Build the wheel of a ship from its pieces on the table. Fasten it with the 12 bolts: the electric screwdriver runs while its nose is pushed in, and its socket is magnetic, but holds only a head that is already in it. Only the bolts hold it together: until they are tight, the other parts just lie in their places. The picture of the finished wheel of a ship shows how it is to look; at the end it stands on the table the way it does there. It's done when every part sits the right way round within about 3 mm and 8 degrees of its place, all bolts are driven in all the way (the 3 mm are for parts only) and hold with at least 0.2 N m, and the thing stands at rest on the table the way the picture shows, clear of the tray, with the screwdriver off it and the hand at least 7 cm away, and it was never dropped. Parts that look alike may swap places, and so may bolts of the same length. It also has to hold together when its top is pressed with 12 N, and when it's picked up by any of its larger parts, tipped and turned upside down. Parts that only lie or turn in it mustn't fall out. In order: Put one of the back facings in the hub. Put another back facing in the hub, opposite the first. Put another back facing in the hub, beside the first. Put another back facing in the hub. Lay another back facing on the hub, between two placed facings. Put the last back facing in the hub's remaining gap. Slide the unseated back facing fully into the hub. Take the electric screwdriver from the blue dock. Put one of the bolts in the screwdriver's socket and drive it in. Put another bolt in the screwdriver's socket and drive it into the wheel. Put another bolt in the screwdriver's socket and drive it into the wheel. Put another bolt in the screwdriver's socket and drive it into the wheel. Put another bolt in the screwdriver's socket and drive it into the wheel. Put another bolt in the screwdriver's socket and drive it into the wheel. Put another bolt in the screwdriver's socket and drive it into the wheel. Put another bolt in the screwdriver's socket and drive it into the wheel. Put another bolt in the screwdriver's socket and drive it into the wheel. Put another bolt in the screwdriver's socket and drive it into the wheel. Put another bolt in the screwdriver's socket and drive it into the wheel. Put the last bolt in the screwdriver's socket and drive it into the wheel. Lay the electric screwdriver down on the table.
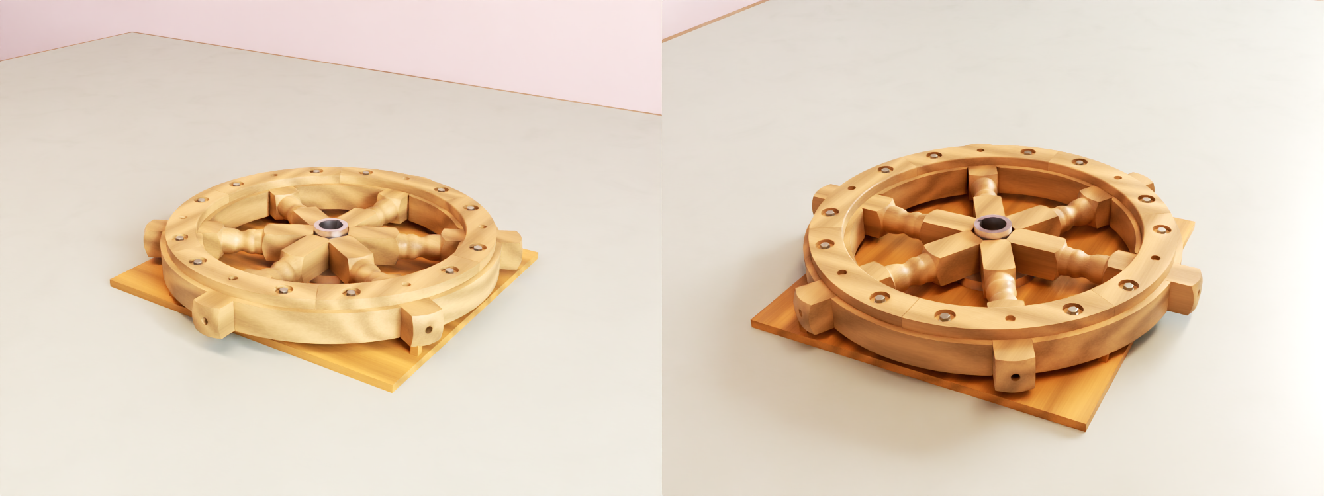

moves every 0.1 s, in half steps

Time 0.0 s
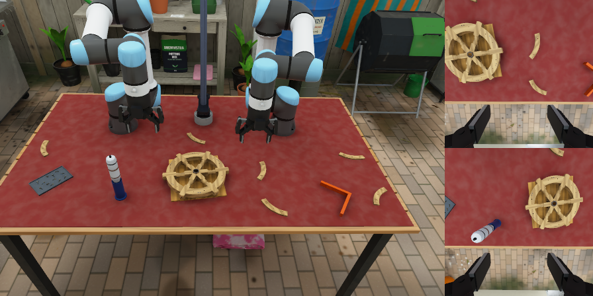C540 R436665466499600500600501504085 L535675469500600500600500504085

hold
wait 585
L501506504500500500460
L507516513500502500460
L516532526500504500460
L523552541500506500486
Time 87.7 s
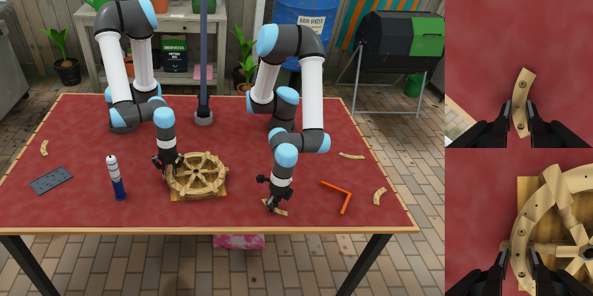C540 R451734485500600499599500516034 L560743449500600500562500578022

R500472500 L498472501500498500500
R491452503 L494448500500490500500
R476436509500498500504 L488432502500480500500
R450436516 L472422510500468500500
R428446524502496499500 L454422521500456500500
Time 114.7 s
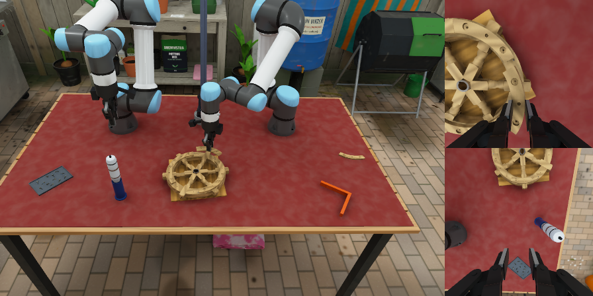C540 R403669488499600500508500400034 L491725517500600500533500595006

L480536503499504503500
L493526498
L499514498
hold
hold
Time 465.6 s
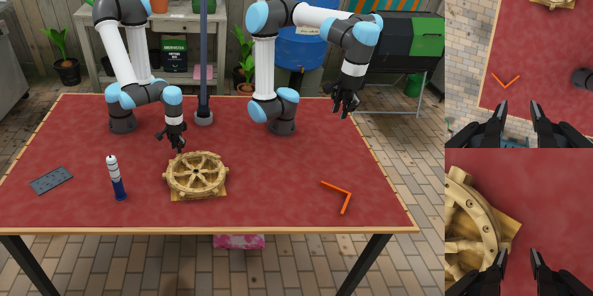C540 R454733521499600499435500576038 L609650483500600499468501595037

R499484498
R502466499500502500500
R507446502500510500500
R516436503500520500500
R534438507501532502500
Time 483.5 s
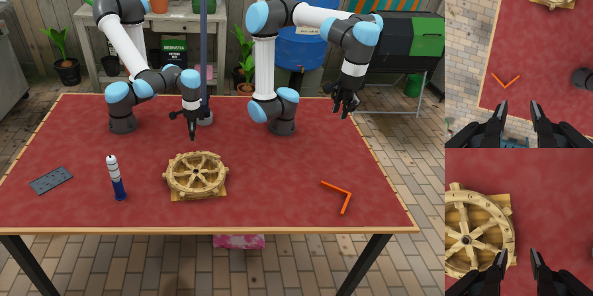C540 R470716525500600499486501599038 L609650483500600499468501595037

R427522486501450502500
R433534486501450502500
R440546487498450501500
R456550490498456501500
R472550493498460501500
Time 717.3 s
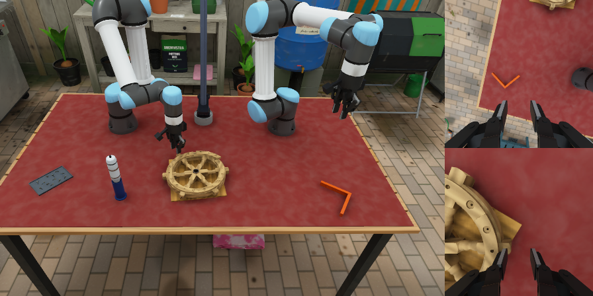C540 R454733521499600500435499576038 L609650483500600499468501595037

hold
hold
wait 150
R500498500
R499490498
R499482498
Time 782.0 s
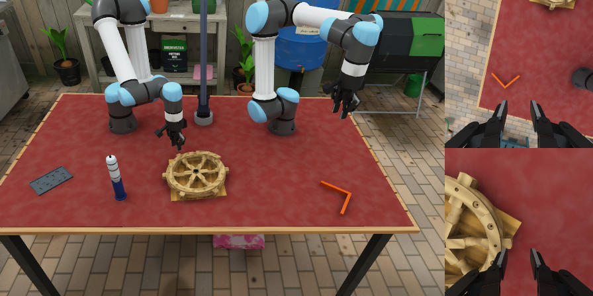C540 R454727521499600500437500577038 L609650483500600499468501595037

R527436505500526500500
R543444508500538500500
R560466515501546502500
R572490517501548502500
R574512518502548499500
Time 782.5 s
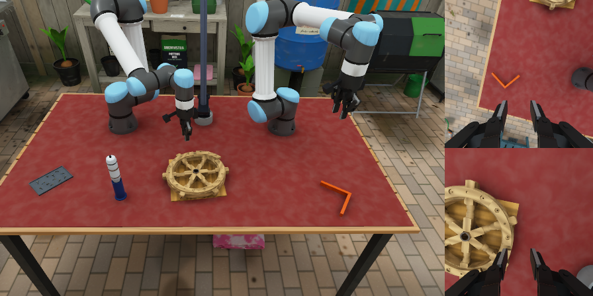C540 R467715524498600499468501595038 L609650483500600499468501595037

R574526516501550497500
R569538514501550497500
R560546513499550498500
R544552510499546498500
R528554507501540497500
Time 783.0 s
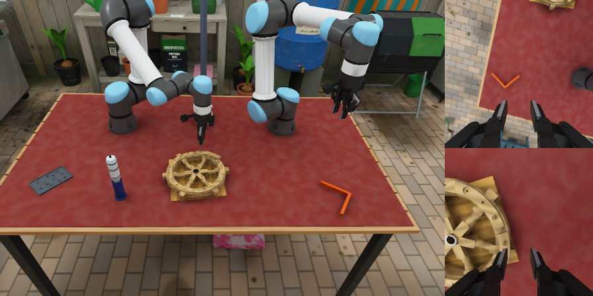C540 R484725528498600499513502599038 L609650483500600499468501595037

R514548504501530497500
R504536501499518498500
R502518499499508498500
R500506500
hold
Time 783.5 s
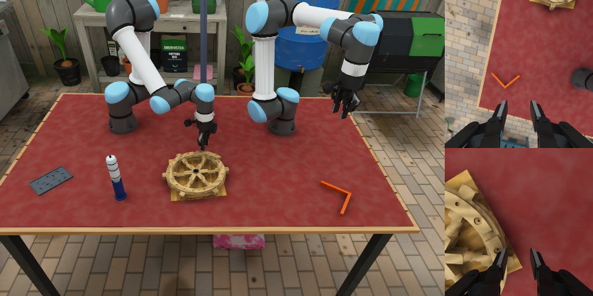C540 R486732528499600499529501596038 L609650483500600499468501595037

hold
hold
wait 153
R500496500
R500484500
R497466499500498500500
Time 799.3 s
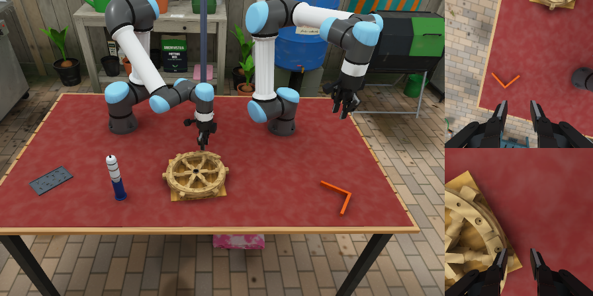C540 R486731528499600499529501596038 L609650483500600499468501595037

R493446498500490500500
R484438497500480500500
R469440490500468500500
R450452486501458502500
R435474485501454502500
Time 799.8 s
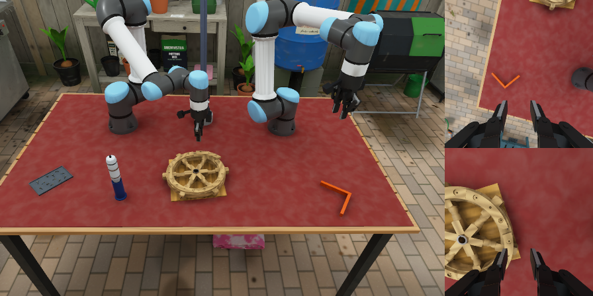C540 R479716527500600499506501600038 L609650483500600499468501595037

R427498486501452502500
R423514485501450502500
R426524484501450502500
R433538484499450503500
R445550488498452501500
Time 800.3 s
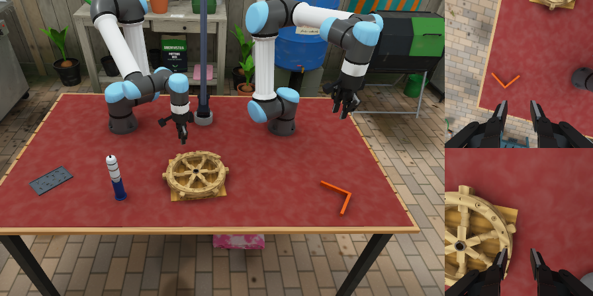C540 R459720522500600500460500592038 L609650483500600499468501595037

R461554493498456501500
R477552495499464503500
R491540499499476503500
R498528501500486500500
hold
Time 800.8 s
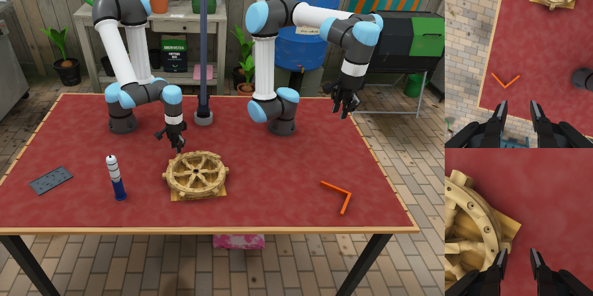C540 R454732521499600500435500576038 L609650483500600499468501595037

R500504500500498500500
hold
hold
hold
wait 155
R500490500
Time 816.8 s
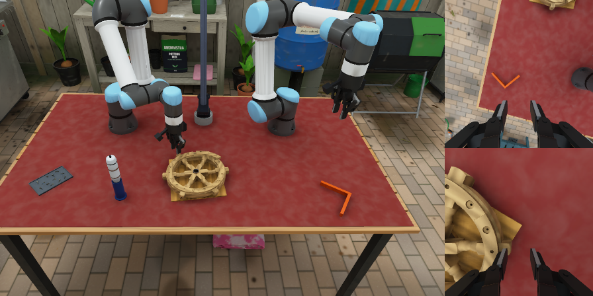C540 R454733521499600500435499576038 L609650483500600499468501595037

R500480500
R500492500
R499512503
R501516502
hold
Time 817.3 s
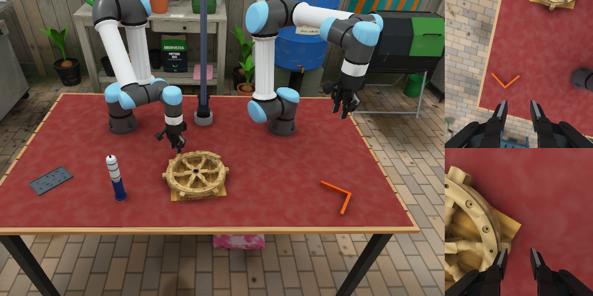C540 R454733521499600500435499576038 L609650483500600499468501595037

R500500500
hold
hold
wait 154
R500494500
R500484500
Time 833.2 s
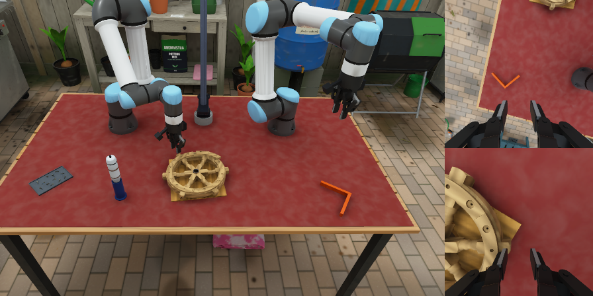C540 R454731521499600500435500576038 L609650483500600499468501595037

hold
R500508500
R499516498
R500510500
hold
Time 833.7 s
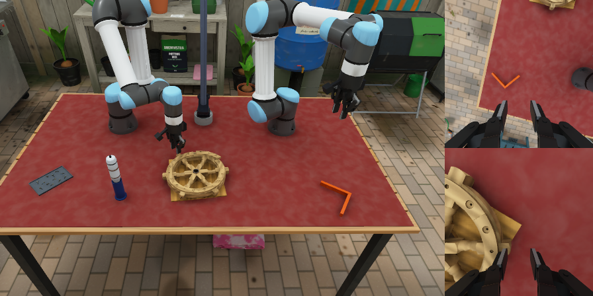C540 R454732521499600500435499576038 L609650483500600499468501595037

R500500500
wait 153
R500492500
R500482500
R502490499
R502510499
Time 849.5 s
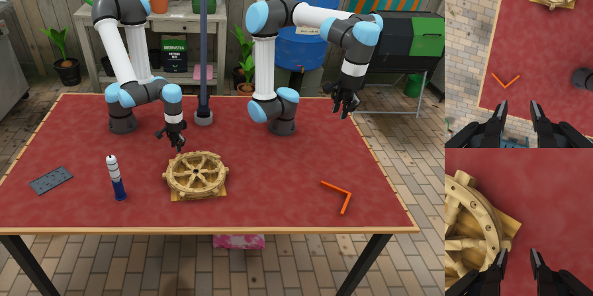C540 R454730521499600500435500576038 L609650483500600499468501595037

R502516499
hold
hold
hold
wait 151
R500494500
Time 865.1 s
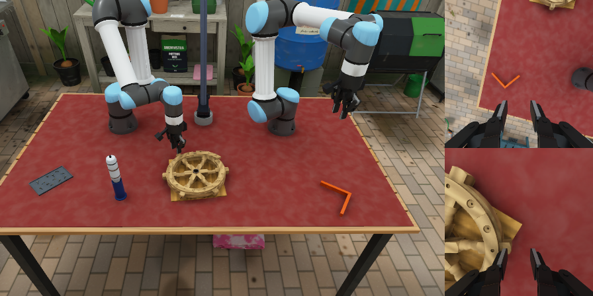C540 R454732521499600500435499576038 L609650483500600499468501595037

R500484500
R500490500
R500508500
R500516500
R500510500
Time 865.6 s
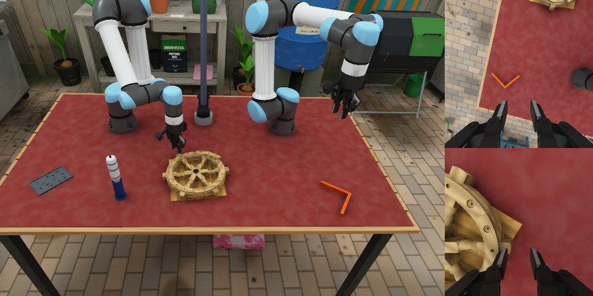C540 R454732521499600500435499576038 L609650483500600499468501595037

hold
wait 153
R500492500
R500482500
R500488500
R500508500
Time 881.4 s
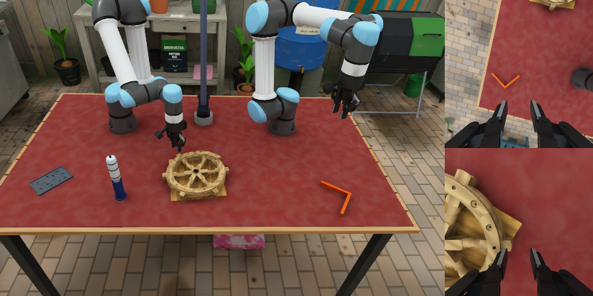C540 R454730521499600500435500576038 L609650483500600499468501595037

R500516500
hold
R500502500
hold
hold
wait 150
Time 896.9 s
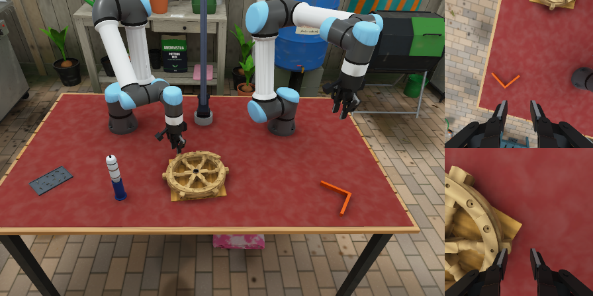C540 R454732521499600500435500576038 L609650483500600499468501595037

R500492500
R500480500
R499488498
R499510498
R500518500
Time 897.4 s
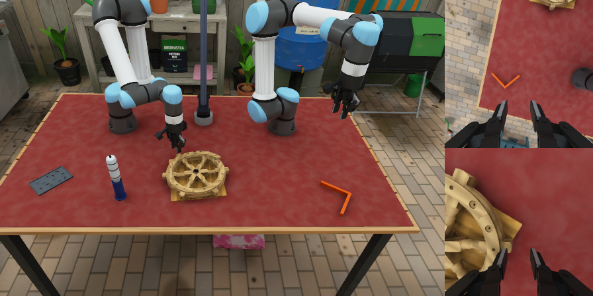C540 R454732521499600500435499576038 L609650483500600499468501595037

hold
R500502500
hold
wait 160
R500492500
R500480500
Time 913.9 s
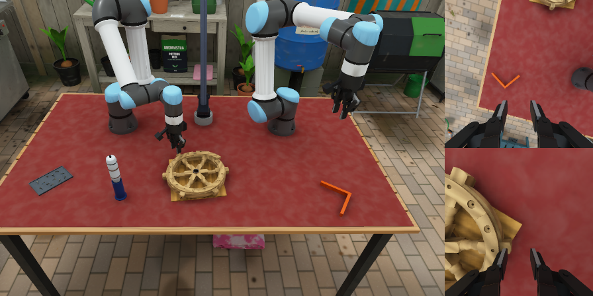C540 R454731521499600500435500576038 L609650483500600499468501595037

R500488500
R500510500
R500518500
hold
hold
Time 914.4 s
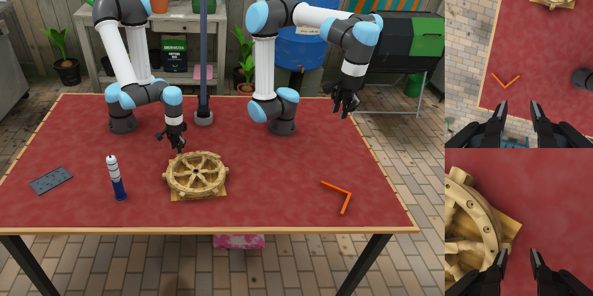C540 R454732521499600500435499576038 L609650483500600499468501595037

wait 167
R500498500
R500488500
R500482500
R500498500
R500516500
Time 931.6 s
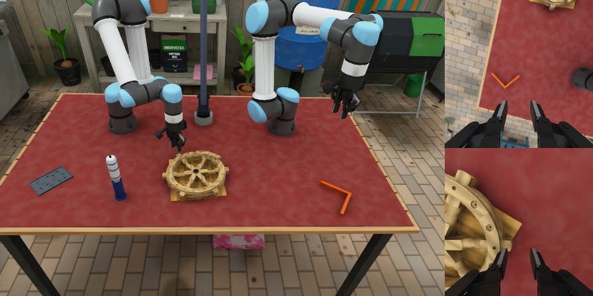C540 R454730521499600500435500576038 L609650483500600499468501595037

R500516500
hold
hold
hold
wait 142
R500494500
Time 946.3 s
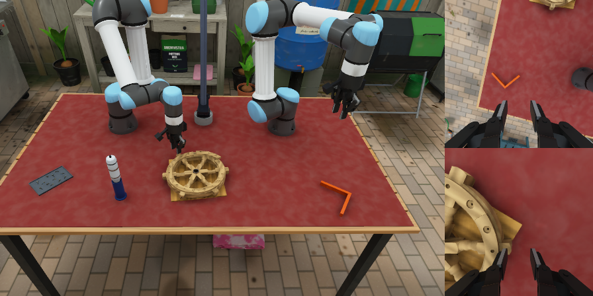C540 R454732521499600500435499576038 L609650483500600499468501595037

R502480499
R508466499498506501500
R523456498498514501500
R537458497498524501496
R549468500496536499500
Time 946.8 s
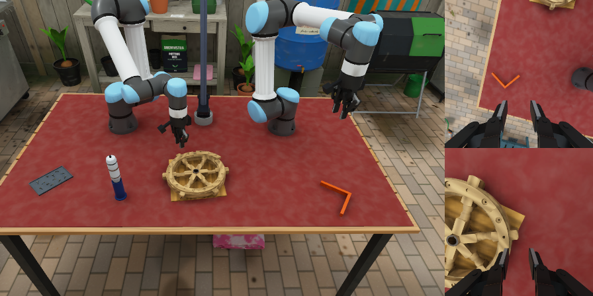C540 R460723521499600498446501584034 L609650483500600499468501595037

R555480500496544499500
R557486499496548499500
R556490497495552498500
R556494497494552496500
R558496496494552494500
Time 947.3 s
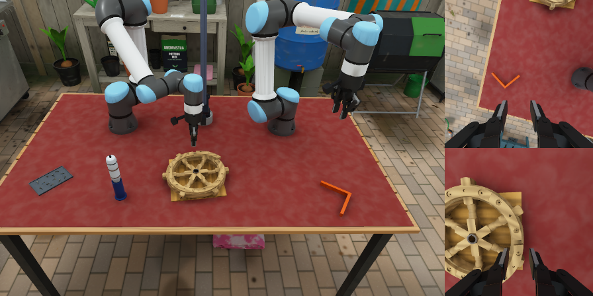C540 R476720520498600493490507599034 L609650483500600499468501595037

R560498496494550494500
R560500496494548494500
R557506499494544494500
R547512500495536493500
R531518497498524494500
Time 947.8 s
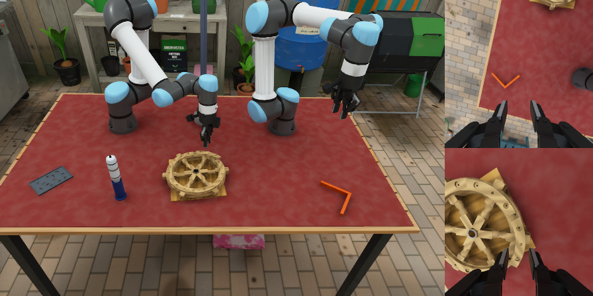C540 R490721520499599488530512595034 L609650483500600499468501595037

R515516495499512496500
hold
R500502500
hold
hold
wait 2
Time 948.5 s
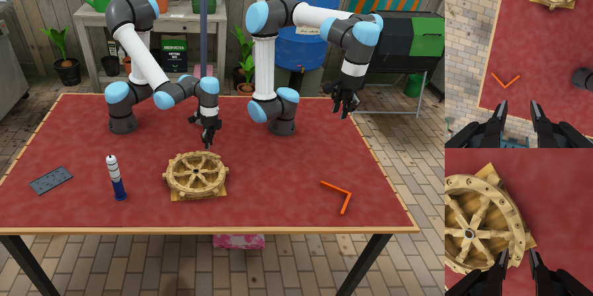C540 R491723519500599487533512594034 L609650483500600499468501595037

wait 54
R500510500
R502526499
R502536499
R501540497497500499500
R501534497
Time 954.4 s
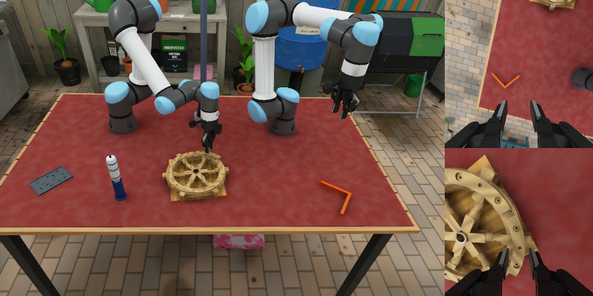C540 R492730519500599487533513593034 L609650483500600499468501595037

R501524497
R501512497
hold
hold
R498500501500500500496
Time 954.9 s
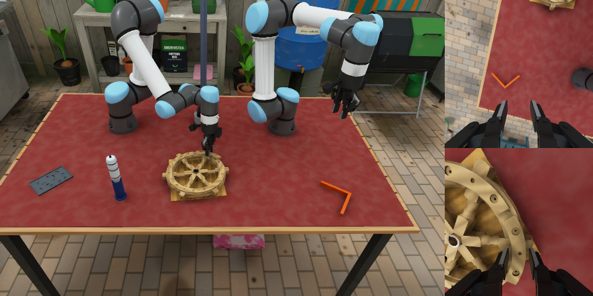C540 R492733519500599486533513593034 L609650483500600499468501595037

hold
R500500500
hold
R500500500500500500480
hold
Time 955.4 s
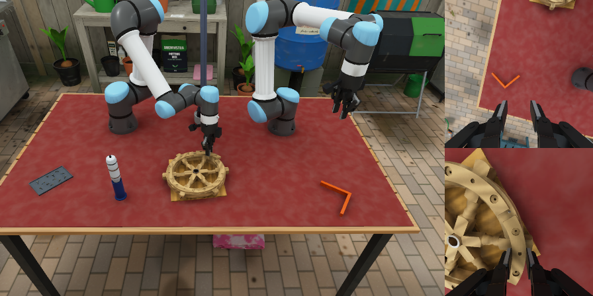C540 R492733519500599486533513593023 L609650483500600499468501595037

hold
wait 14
R500496500
R500490500
R498486501503500501500
R497488499508500499500
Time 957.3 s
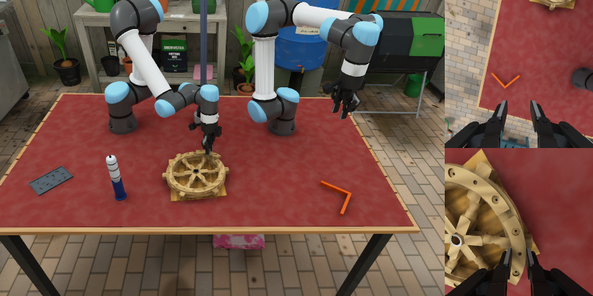C540 R492731519500599487533513593022 L609650483500600499468501595037

R494494496513500500500
R492498494517500500500
R492500496518502498500
R492500496514502497500
R495500498508500499500
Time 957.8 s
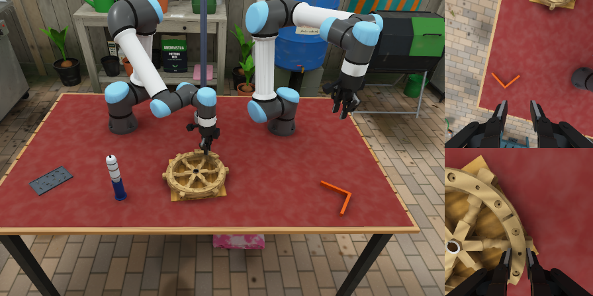C540 R490731518501600500534499594022 L609650483500600499468501595037

R497500499
hold
hold
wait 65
R500504500
R500508500501500502500
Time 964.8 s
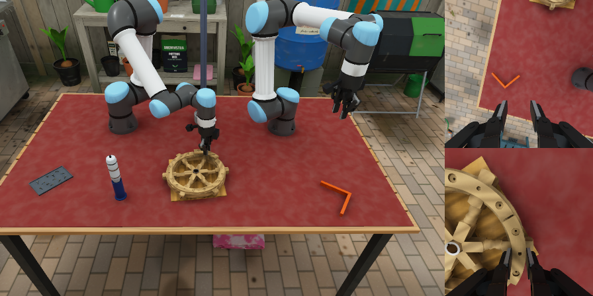C540 R489731517501600502534498594022 L609650483500600499468501595037

R500508500
R501506497
R501506497
R499506498
R497504497
